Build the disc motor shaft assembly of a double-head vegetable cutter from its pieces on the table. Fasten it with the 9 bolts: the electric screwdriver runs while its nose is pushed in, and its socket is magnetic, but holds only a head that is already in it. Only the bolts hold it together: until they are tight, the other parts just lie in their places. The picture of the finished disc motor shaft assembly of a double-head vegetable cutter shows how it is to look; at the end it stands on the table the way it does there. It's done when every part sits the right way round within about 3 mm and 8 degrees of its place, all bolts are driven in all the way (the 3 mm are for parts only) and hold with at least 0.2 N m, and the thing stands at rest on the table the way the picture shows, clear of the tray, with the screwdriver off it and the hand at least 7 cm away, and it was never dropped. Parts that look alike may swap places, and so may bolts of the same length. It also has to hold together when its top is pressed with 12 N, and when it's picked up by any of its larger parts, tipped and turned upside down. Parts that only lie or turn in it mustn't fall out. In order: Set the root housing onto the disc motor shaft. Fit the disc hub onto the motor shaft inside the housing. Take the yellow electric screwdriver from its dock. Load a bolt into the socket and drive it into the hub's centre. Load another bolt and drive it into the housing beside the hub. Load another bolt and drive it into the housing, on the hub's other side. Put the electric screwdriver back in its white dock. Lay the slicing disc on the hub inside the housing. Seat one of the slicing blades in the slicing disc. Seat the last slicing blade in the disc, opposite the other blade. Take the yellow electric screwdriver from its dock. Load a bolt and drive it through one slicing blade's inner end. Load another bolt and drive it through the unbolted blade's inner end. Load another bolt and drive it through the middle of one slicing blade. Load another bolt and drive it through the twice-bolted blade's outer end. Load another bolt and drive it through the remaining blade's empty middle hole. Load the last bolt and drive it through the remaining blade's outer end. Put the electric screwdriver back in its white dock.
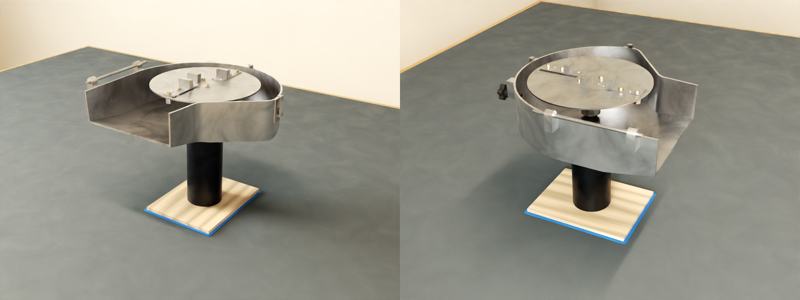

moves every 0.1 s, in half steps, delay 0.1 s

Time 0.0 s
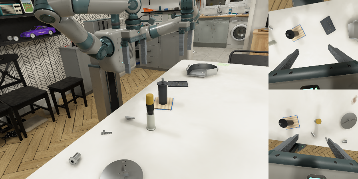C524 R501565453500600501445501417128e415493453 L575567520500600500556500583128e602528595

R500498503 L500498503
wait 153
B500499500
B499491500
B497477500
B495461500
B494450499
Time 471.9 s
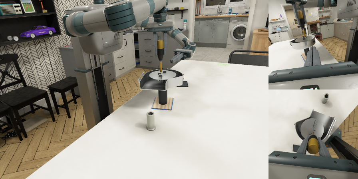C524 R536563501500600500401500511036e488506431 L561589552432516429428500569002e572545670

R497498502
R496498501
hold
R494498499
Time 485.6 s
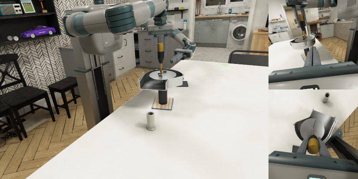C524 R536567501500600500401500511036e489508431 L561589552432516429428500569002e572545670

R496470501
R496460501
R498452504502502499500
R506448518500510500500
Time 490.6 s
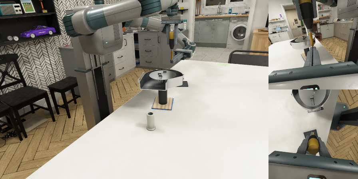C524 R562560552500600500413500549036e519497478 L561590552432516429428500569002e572545670

R496498501502390499500
R497498500503390500500
R497498500503388500500
R497498500501388502500
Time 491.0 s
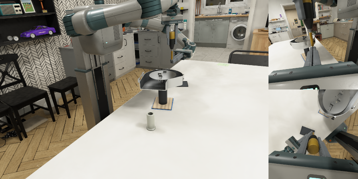C524 R561560552501600500401501489036e519500478 L561590552432516429428500569002e572545670

R496498501500394500500
R496498501500424500500
hold
R496498501
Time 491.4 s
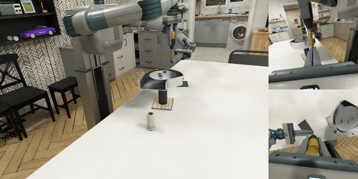C524 R562560552500600501423500436036e520502478 L561590552432516429428500569002e572545670

hold
hold
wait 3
R494496502
R493494500
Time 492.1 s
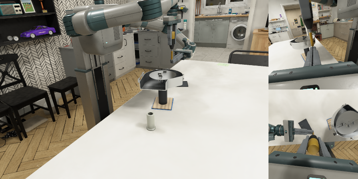C524 R561560552500600500427500431036e520502478 L561590552432516429428500569002e572545670

R494496499503498500500
R496496498
R499498498
R500498500
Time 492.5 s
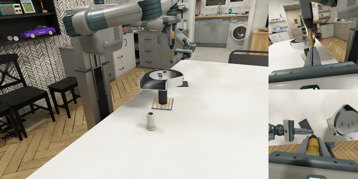C524 R561560552500600501428501431036e520502478 L561589552432516429428501569002e572545670

R500498503
R495498504
hold
R493498500
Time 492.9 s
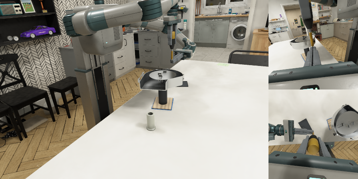C524 R562560552500600501428500431036e520502478 L561590552432516429428500569002e572545670

hold
R496498498
hold
R497498500501516502500
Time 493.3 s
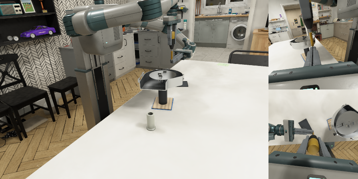C524 R561560552500600501428501431036e520502478 L561590552432516429428500569002e572545670

R497498500500550500500
R496498501500582500500
R496498501502602499500
R496498501502608499500
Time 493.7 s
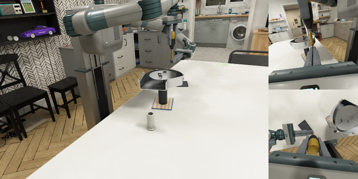C524 R562560552500600501415500447036e520501478 L561590552432516429428500569002e572545670

R497498500502610499500
R497498500502610499500
R497498500503612500500
R497500500500612500500
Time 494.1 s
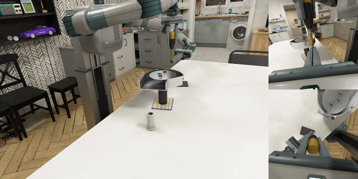C524 R562560552501600500400501506036e519499478 L561590552432516429428500569002e572545670

R497500500500612500500
R496498501500596500500
R496496501502562499500
L497496500
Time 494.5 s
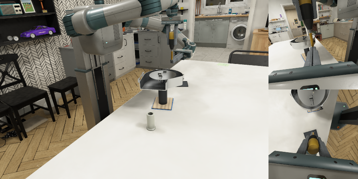C524 R562561552500600500422500563036e519497478 L561590552432516429428500569001e572545670

hold
hold
hold
hold
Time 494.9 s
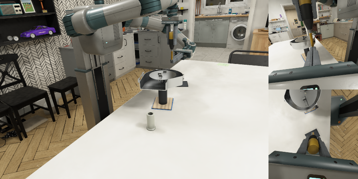C524 R562560552501600500431500572036e519496478 L561589552432516429428500569001e572545670

hold
L497498500500500500514
L497498500500500500509
hold
hold
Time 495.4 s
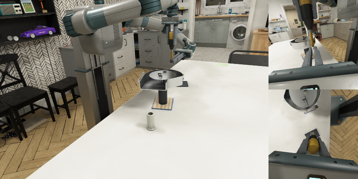C524 R561561552501600501431500572036e519496478 L562589552432516429428500569010e572545670

R496496498
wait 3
R497492500
R497488500
R497480500
R497472500
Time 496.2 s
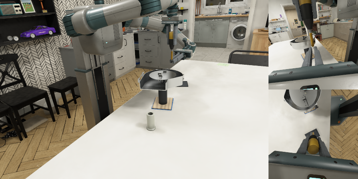C524 R562560552501600501431500572036e519496478 L562589552432516429428500569010e572545670

R497466500
R497468500
hold
hold
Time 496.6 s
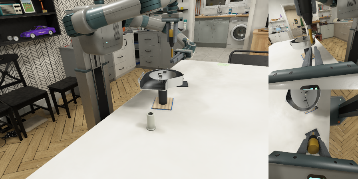C524 R562556552501600501431500572036e518494478 L561589552432516429428500569010e572545670

hold
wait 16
R495496496
R487494477500494500500 L501500504
R476492453500484500500 L508502511
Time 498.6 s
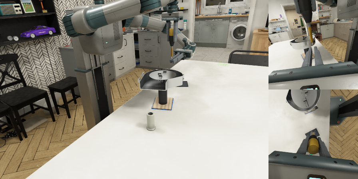C524 R562555552501600501431500572036e518493478 L562589552432516429428500569010e572545670

R465488418500474500500 L519512521507500490500
R454484394500464500500 L527524529517502479500
R448482376500460500500 L534538534528502464500e506458508
R446480373498456501500 L539550538536504455500
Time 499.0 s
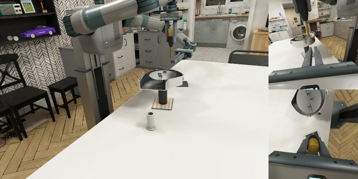C524 R558554541501600501423500563036e514493468 L564591555432521429428501569010e571544671

R446484370498456501500 L540558540540504450500
R446488370498456501500 L544562542542506446500
R446494370500456503500 L546564540543506444500
R444502371500456503500 L546564538544508446500
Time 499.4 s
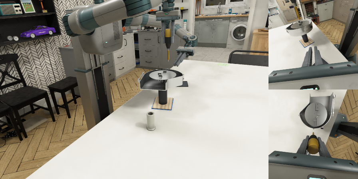C524 R549552521501600501409501542036e503495449 L571600561440551438431505572010e572536673

R447516374498456501500 L545564536544508446500
R450532382500458500500e417536415 L544564537544508446500
R463538415500468500500 L541564534544508446500
R476534453 L541564534546510448500
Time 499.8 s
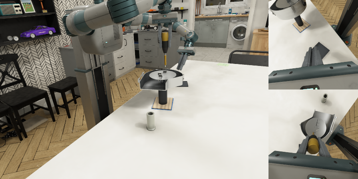C524 R542553502501600501402501522036e489500433 L578610566455577454435507576010e574532671

R489522483 L538566534547510449500
L540566532547510449500e535506438
L535562529545510453500
L528558524538508458500
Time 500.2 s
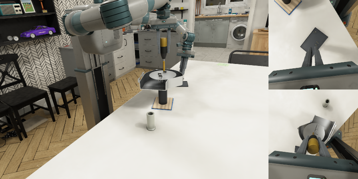C524 R539559494501600501401500511036e485503429 L585622573481596481442504581010e578532664

R496496498 L518546514528506471500
L507534510
L501520504
hold
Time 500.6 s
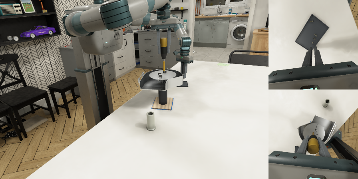C524 R539559494501600501401501511036e485503429 L589631575499600499446500584010e582534656

hold
hold
hold
hold
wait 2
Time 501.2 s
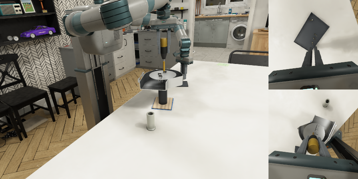C524 R539559494501600501401501511036e485503429 L589633576500600500446500584010e582535655

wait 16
R496498501 L496498498502500499503
R496510505 L488502497
R496520508 L478506494499500498487
R498522507 L470510493
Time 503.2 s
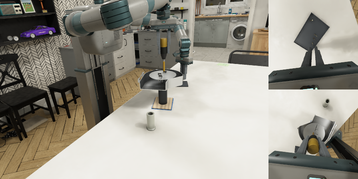C524 R539560494501600501401501511036e485503429 L588633575500600500446500584013e582535655

R500514503 L470510493
R500506503 L478512494500500500500
R497500502 L485512497
R494498502 L493512498
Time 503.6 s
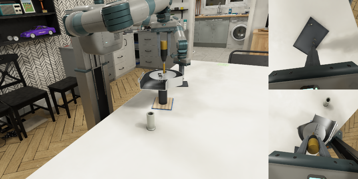C524 R539563495501600501401500511036e486506429 L584635574500600500446500584000e582537654

R493498500 L497508500
R493498498 L497506500
R495498496 L497504500
R498498497
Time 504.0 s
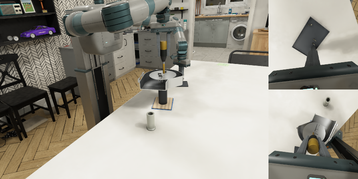C524 R539563495501600501401501511036e486506429 L584637574500600500445500584000e582538654

R500498497
R500498500
R500498503
R497498502
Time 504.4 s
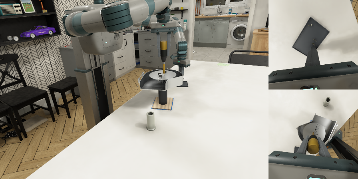C524 R539563495500600501401500511036e486506429 L584637574500600500446500584000e582538654

R496500501
hold
R496502498
hold
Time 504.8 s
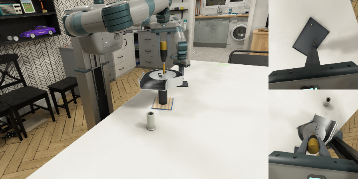C524 R539564495501600501401501511036e486506429 L584637574500600500446500584000e582538654

hold
hold
hold
hold
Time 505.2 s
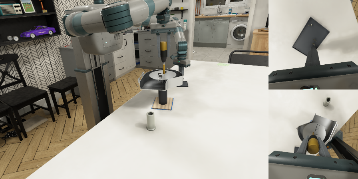C524 R539564495501600501401501511036e486506429 L584637574500600500446500584000e582538654

hold
R496498501 L498500497
R496502501 L497502490
R496508501 L495502484
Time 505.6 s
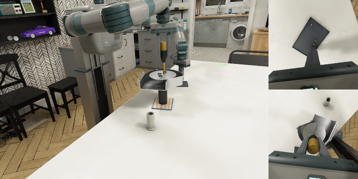C524 R539564495501600501401501511036e485506429 L584637574500600500446500584000e582538654

R497512500 L494502479
R497512500 L495502476
R497512500 L493502475
R497512500 L495502474
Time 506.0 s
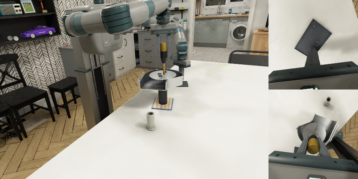C524 R539566495501600500401501511036e486507429 L584637571500600500446500584000e583539651

L495502474
R496510501 L496500478
L495496486
L498490497502500499514
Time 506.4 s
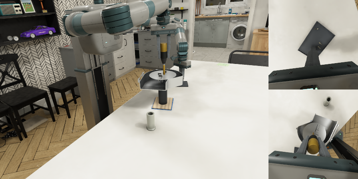C524 R539566495501600500401501511036e486508429 L583637567500600500446500584000e584540647

L506482508502500499508
L513476517500500500511
L518474524
L517478522
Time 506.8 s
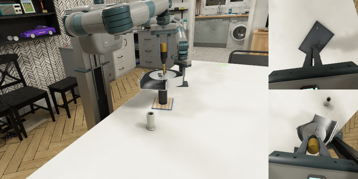C524 R539566495501600500401501511036e486508429 L585634568500600500446500584011e585539648

hold
hold
hold
R497508500
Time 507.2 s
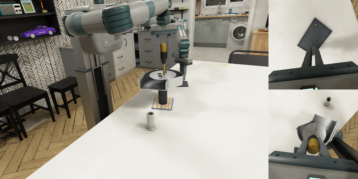C524 R539566495501600500401501511036e486508429 L586632571500600500446500584011e584537651

hold
R496508501
hold
hold
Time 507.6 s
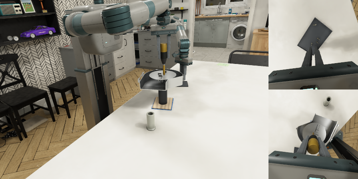C524 R539567495501600500401501511036e486508429 L586632571500600500446500584011e584537651

hold
hold
R497508500
hold
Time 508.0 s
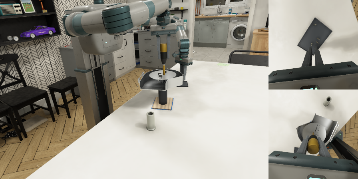C524 R539567495501600500401501511036e486508429 L586632571500600500446500584011e584537651

hold
hold
hold
hold
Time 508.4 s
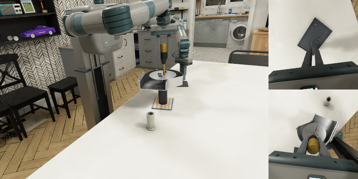C524 R539567495501600500401501511036e486508429 L586632571500600500446500584011e584537651

R496508501
hold
hold
hold
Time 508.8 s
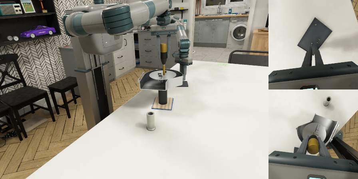C524 R539567495501600500401501511036e486508429 L587632571500600500446500584011e584537651

hold
hold
hold
hold
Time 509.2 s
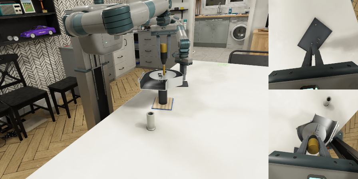C524 R539567495501600500401501511036e486508429 L586632571500600500446500584011e584537651

hold
hold
R497508500
hold
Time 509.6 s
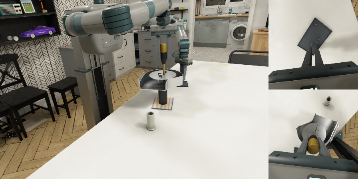C524 R539567495501600500401501511036e486508429 L586632571500600500446500584011e584537651

hold
hold
hold
hold
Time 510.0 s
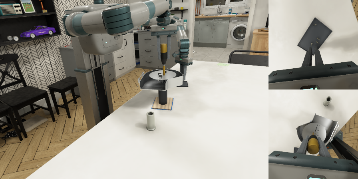C524 R539567495501600500401501511036e486508429 L587632571500600500446500584011e584537651

R496506501
hold
R496506501
hold
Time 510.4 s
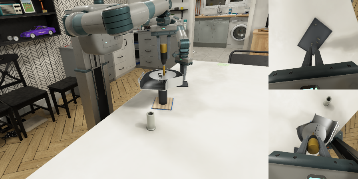C524 R539567495501600500401501511036e486508429 L586632571500600500446500584011e584537651

hold
hold
hold
hold
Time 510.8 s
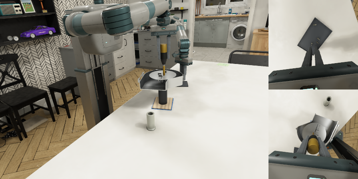C524 R539567495501600500401501511036e486508429 L586632571500600500446500584011e584537651

hold
hold
hold
hold
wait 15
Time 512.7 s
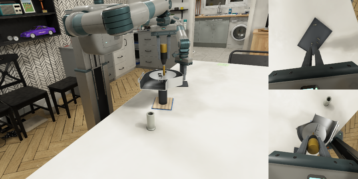C524 R539567495501600500401501511036e486508429 L586632571500600500446500584011e584537651

hold
R496502501 L499500498500508500500
R496490501 L497506492500528500500e506496485
R496474501 L496512488500546500504
